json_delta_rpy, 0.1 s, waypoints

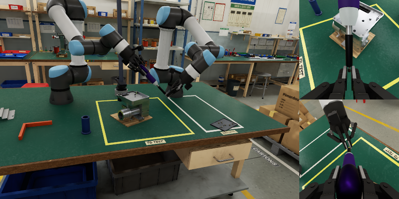R 430 33 295, 31 66 -68, 75 -61 -25, 34. L 493 170 183, -27 -58 -77, -91 42 0, 8. Camera 1445 -292 544, -88 32 -36, 32 95 7

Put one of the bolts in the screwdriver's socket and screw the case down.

{"right": {"position": {"x": 0.2, "y": 1.2, "z": -0.4}, "rotation": {"roll": 0.0, "pitch": 0.0, "yaw": -0.1}, "grip": 0.28}, "left": {"position": {"x": -1.2, "y": 0.2, "z": 0.2}, "rotation": {"roll": -0.2, "pitch": -0.6, "yaw": -0.3}, "grip": 0.13}}
